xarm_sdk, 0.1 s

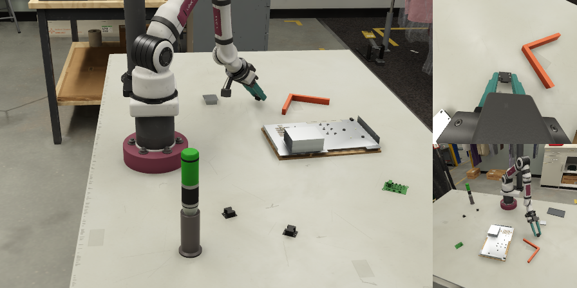R 332 335 791, 52 45 -73, 63 -78 -3, 29. Camera 1 -1324 1496, 11 88 -47, 99 -11 2
arm.set_servo_cartesian([332.3, 335.0, 790.9, -177.5, -43.4, 37.4])
arm.set_gripper_position(303)

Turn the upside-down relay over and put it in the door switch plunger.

arm.set_servo_cartesian([332.5, 334.2, 799.0, -173.7, -38.5, 29.7])
arm.set_gripper_position(218)
